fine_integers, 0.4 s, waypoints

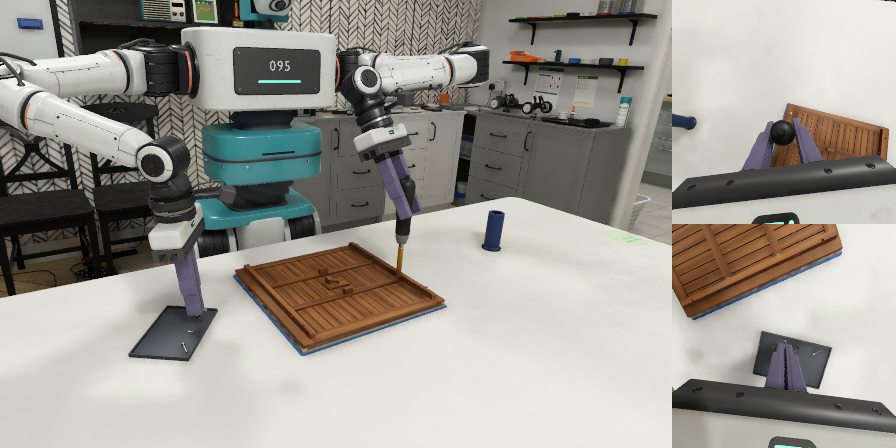R 399 -275 42, 1 10 -99, 87 -49 -4, 2. L 455 136 174, 44 21 -87, 42 -91 0, 34. Base. Camera 1107 -431 457, -80 49 -35, 51 86 3
39856,-27543,4161,-26456,-15373,-968,177,45483,13593,17430,-28708,-6274,-7452,3399,0,0,0

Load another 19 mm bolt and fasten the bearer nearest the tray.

40623,-21846,6373,-21670,-14990,-5221,0,45460,13623,16872,-28694,-6283,-7500,44,3,-2,0
